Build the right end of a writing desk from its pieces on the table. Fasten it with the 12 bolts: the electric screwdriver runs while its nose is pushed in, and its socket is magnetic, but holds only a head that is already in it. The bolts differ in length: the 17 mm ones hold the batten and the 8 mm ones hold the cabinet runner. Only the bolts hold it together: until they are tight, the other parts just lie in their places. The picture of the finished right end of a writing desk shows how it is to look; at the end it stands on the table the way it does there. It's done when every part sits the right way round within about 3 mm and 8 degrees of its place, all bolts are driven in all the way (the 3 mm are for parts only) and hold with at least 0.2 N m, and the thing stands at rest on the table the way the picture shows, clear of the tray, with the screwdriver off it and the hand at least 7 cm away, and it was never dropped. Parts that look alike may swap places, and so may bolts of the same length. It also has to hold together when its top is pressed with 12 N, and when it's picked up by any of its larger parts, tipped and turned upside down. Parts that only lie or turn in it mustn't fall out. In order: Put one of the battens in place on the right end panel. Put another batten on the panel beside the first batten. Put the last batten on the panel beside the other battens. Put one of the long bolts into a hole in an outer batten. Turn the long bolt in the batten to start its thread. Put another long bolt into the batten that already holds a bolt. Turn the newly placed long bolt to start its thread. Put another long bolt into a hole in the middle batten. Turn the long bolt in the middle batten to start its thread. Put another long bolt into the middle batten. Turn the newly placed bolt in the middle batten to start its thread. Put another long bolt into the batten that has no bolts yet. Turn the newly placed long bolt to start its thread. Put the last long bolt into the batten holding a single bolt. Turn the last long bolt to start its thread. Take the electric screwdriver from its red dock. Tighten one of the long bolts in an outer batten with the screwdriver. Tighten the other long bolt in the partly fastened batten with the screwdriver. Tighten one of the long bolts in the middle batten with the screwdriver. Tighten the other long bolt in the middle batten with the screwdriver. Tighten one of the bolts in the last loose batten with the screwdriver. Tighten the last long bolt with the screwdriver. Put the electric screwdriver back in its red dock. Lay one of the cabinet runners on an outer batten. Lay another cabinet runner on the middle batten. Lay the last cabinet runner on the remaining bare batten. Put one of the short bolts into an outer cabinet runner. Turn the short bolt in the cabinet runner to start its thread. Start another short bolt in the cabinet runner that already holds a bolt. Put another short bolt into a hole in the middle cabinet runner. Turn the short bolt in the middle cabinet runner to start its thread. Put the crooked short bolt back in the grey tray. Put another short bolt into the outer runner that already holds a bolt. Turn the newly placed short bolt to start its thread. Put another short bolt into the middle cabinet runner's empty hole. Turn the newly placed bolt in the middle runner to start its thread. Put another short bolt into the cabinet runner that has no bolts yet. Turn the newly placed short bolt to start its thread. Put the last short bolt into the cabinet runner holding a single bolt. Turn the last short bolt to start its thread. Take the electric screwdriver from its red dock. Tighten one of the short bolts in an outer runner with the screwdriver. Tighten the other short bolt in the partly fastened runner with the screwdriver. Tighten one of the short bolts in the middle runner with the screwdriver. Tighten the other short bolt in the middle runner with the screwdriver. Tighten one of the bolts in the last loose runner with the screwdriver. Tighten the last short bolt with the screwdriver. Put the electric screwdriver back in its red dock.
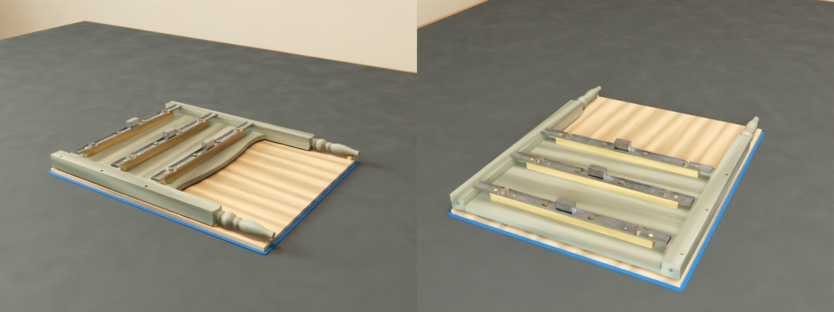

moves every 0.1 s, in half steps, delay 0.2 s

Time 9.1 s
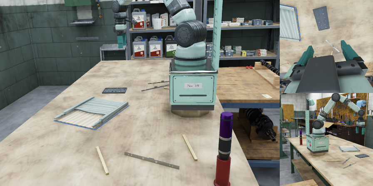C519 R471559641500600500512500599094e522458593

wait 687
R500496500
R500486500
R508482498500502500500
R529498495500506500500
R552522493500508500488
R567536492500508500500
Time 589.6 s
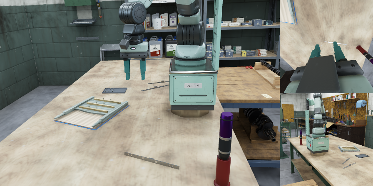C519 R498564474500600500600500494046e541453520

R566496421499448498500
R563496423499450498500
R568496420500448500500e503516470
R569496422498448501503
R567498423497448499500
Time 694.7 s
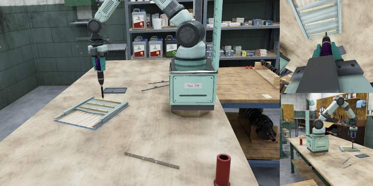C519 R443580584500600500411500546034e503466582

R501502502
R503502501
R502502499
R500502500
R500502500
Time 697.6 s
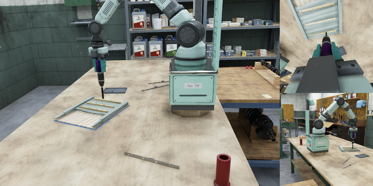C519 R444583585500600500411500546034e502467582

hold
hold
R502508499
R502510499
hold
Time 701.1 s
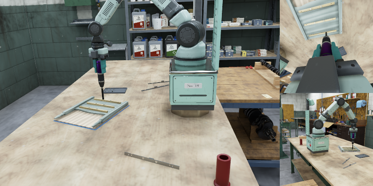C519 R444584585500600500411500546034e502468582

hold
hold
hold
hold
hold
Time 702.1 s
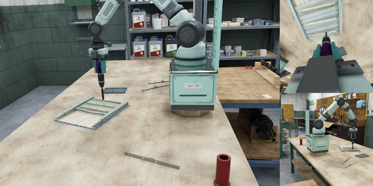C519 R444584585500600500411500545034e501468582

hold
R502510499
hold
hold
R502508499
hold
hold
R502510499
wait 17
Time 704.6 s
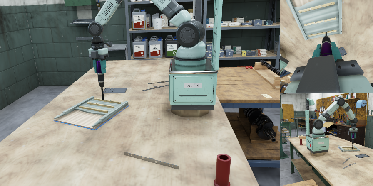C519 R443584585500600500411500546034e501468582

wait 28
R502508499
R502500499
R502486499
R501468497
R501448493499504498500
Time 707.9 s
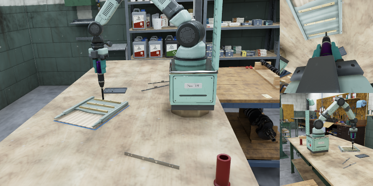C519 R444583585500600500411500546034e502467582

R503436470500508500500
R508434443500512500500
R514444420500514500500
R516454410500514500500
R520466404500514500500
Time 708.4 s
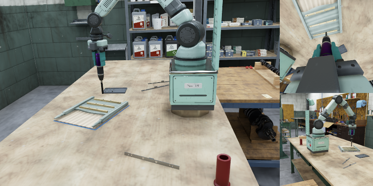C519 R445569576500600500414500552034e510459574

R522474405500514500500
R527478405500512500500
R530480401500510500500
R531482400499510498500
R533484399499512498500
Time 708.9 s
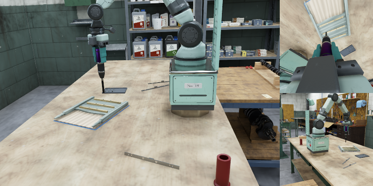C519 R452562550500600501422500562034e516453562

R532486406500510500500
R534486406498510501500
R536490409498510501500
R538492408500510500500
R539492407500510500500
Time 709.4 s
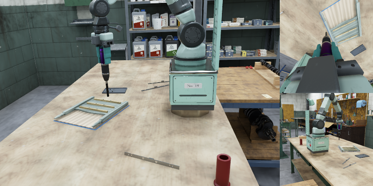C519 R461558524500600500428500570034e521451552

R542490404500510500500
R547492404500510500500
R549494405500508500500
R550496411500508500500
R551496413499510498500
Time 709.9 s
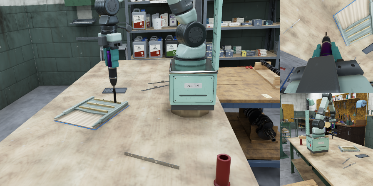C519 R473557499500600501435500576034e523451542

R553496412497510499500
R556496415498510501500
R559496416500508500500
R559494416500508500500
R557496417500510500500
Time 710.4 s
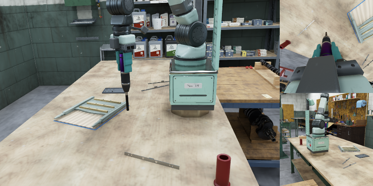C519 R488556475500600500442500582034e525453532

R560498417500510500500
R563500420499510498500
R564498422497510499500
R567498423498510501500
R568498425500508500500
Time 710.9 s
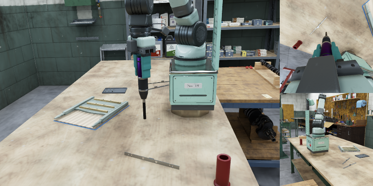C519 R505556454501600500450500586034e528457519

R571500426500510500500
R573500427500510500500
R573500431498510501500
R579502430499510498500
R579504433500510500500
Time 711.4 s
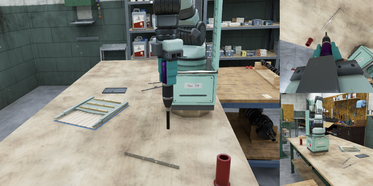C519 R524556434500600501458499591034e534463505

R579504435500512500500
R579506439498512501500
R580510441497512499500
R579514444499514498500
R564518453500514500500
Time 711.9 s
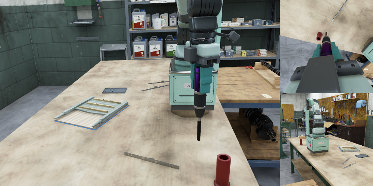C519 R546558417500600500468500595034e544472492

R540538472500510500500
R515558490
R500564500500502500500
R497562499e492526484
R497552499
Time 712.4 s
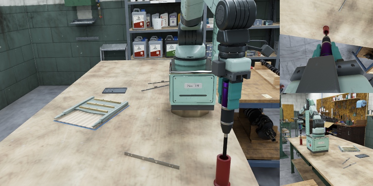C519 R558571409500600500477500597034e549481483

R498548501
R500538500
R498530501
R500522500
R501518502
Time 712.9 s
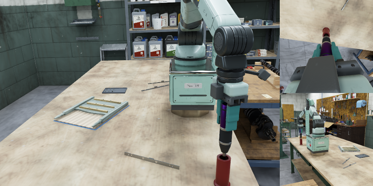C519 R558583408500600500477500597034e548486480

R501512502
R500506500
R499502498
hold
hold
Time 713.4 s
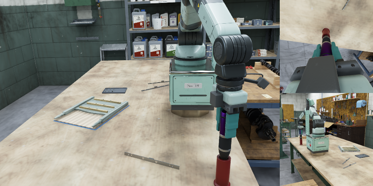C519 R558587409500600500477500597034e548488479

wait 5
R500500500
R500504500
R500506500
R500504500
R500504500
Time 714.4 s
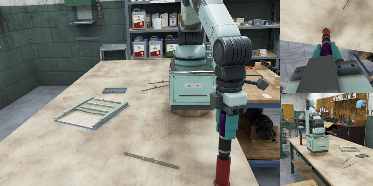C519 R558588408500600500477500597034e548488479

R500504500
R500498500
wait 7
R500500500500500500518
hold
hold
hold
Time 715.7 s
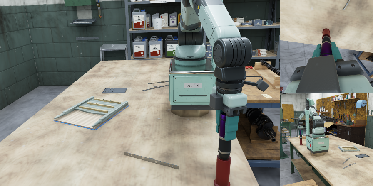C519 R558588408500600500477500597042e548489478

hold
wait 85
R502494499
R502482499
R500466500
R497448499
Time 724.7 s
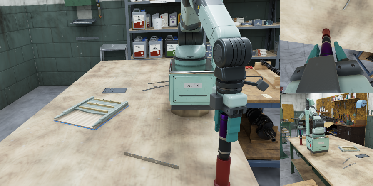C519 R558586408500600500477500597052e548488479

R497432499
R496416502500504500500
R483424511500512500495
R454468529500524500500
R430512543500530500494
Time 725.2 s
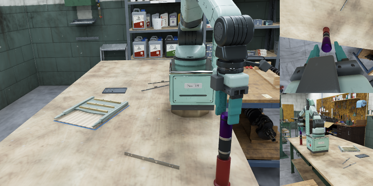C519 R557570409500600500479500598052e548479485

R423540548500530500500
R427552547500526500500
R429560546500524500494
R435562545500522500494
R434566548501522502494
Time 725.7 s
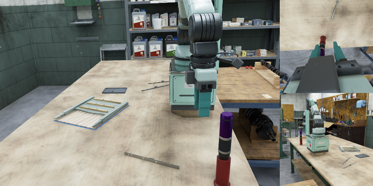C519 R537578421500600500506500600044e539475490

R434568548501522502494
R437568544500522500494
R440570540500522500496
R442572537500520500500
R450570533500518500500
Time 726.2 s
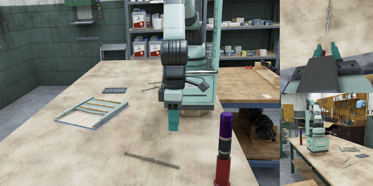C519 R521595432500600500525500597030e531480489

R456562528500516500500
R465554524500514500500
R471550518500512500500
R480542514500510500500
R486534509498508501500
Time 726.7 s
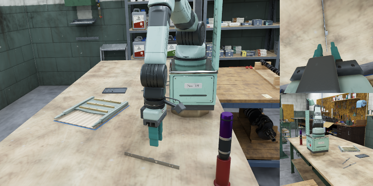C519 R509612440500600501540499592030e523489486

R491526504498506501500
R495520503501506502500
R496516502
R500512500500502500500
R500508500
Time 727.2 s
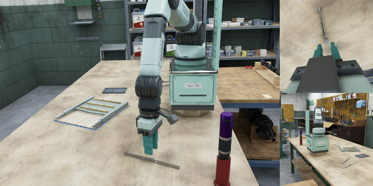C519 R506620441499600501546500589030e522494484

hold
hold
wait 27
R505502496
R510504488
R514508482
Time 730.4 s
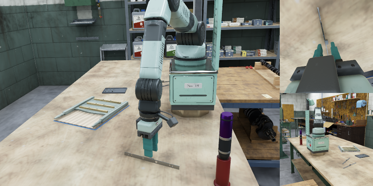C519 R506621441500600500546500589030e522494484

R517510481e505514491
R515510481
R513512485
R507512492
R504510494
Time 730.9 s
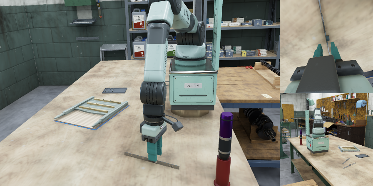C519 R510623437500600500546500589030e524498481

R501508497
R500506500
R500506500
R500506500
R500504500
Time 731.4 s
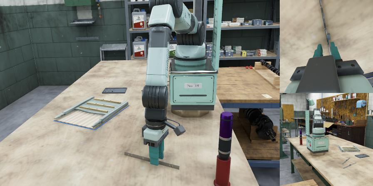C519 R510626436500600500546500589030e524500480

R498504501
hold
R500504500
R499502498
R497502495
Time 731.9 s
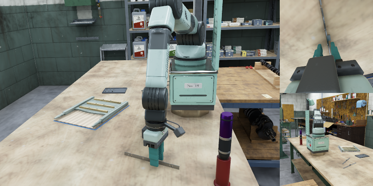C519 R510627436500600500546500589030e524501480

R495500494
R497500495
R497500495
R497500495
R497500495
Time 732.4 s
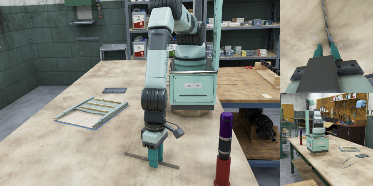C519 R510627435500600500546500589030e523502479

R497500495
R497500495
R496500495
R496498495
R498494496
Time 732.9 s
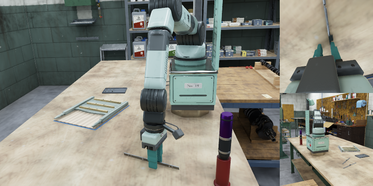C519 R509627433500600500546500589030e523503479

R496490502
R494484510
R488486517500502500500
R485490520
R485496520
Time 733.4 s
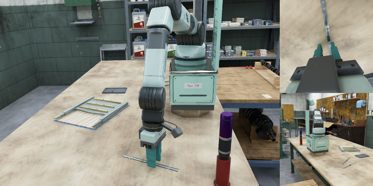C519 R507625434500600500546500589030e522500481

R490498516
R490498512
R494500510
R496502506
hold
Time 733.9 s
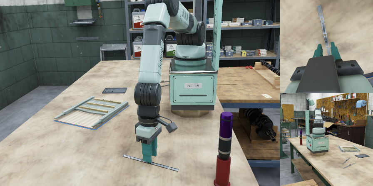C519 R504624438500600500547500588030e520498483

hold
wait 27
R500502500500500500494
R500506500
R500510500
R500512500500500500493
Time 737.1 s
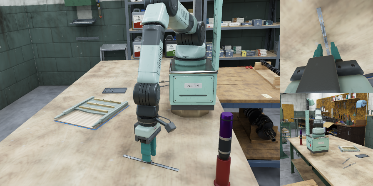C519 R504624439500600500547500588027e520499482

R500512500
R500510500
R500508500
R500506500
R500504500
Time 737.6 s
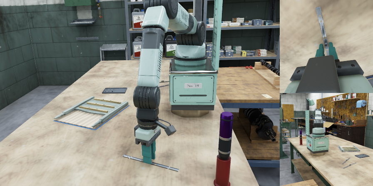C519 R504627439500600500547500588020e520501482

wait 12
R500500500500500500494
hold
hold
hold
R500500500500500500495
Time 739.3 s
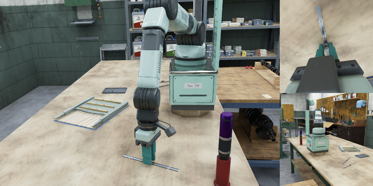C519 R504628439500600500547500588014e520501481

hold
R500500500500500500497
hold
hold
hold
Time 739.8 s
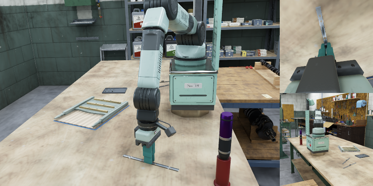C519 R504628439500600500547500588007e520501481

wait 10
R500494500
R499482498
R495468504
R488456517
R478450537
R467452560
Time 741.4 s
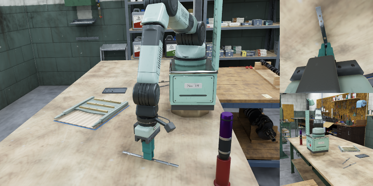C519 R502620441500600500547500588007e520496484

R457460576
R453466587
R454474589
R454478589
R458482592
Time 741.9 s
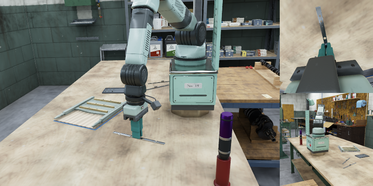C519 R491611460500600500547500588007e512483498

R458486596
R460490597
R460490597500498500500
R462492596e466484568
R462496596
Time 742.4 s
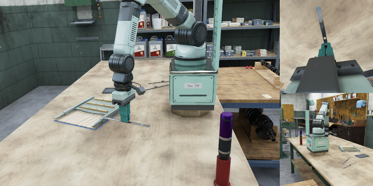C519 R479607488500600500546500589007e504476514

R462498596
R460496595
R460496597502500499500
R462496596
R465498602
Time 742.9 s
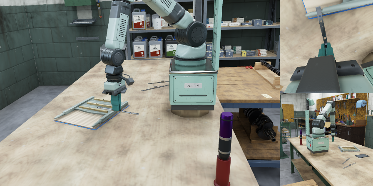C519 R468606514500600500546500589007e496473532

R468498603
R470500599
R472500598
R475504595
R473508595e489512579
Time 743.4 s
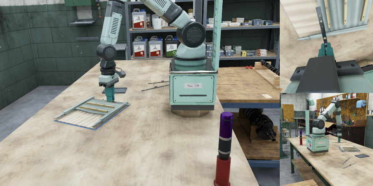C519 R460606538500600500546500589007e491473552

R475512595
R478516597
R482516591
R483518584
R484520572
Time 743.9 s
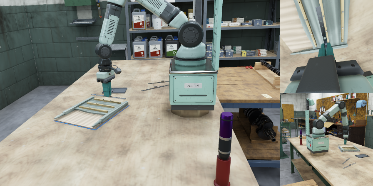C519 R454609564500600500546500589007e489478572

R487520560
R492520548
R492520535
R494518525
R496514515
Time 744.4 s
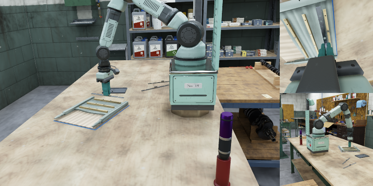C519 R450615579500600500546500589007e487484583

R497512508
R497510504
R499508503
hold
hold
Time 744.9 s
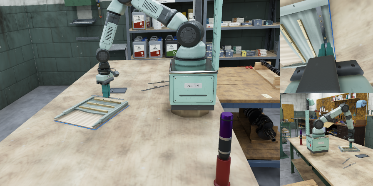C519 R450618582500600500546500589007e486486584

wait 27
R500502500
R500506500
R502508499
R502508499
R502508499
